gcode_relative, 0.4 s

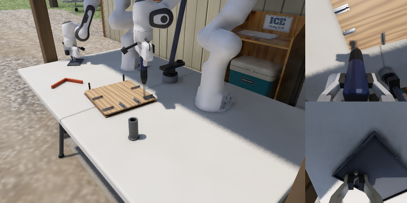R 323 -768 15, 0 1 -100, -9 100 1, 8. L 295 112 221, -1 0 -100, -37 -93 1, 33. Camera 945 966 587, -56 -67 -48, -77 64 0

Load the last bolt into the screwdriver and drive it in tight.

T1 G91 G1 X0.0 Y0.0 Z0.0 A0.0 B0.0 C0.0 S9.0
T2 G91 G1 X0.0 Y0.0 Z0.0 A0.0 B0.0 C0.0 S0.0
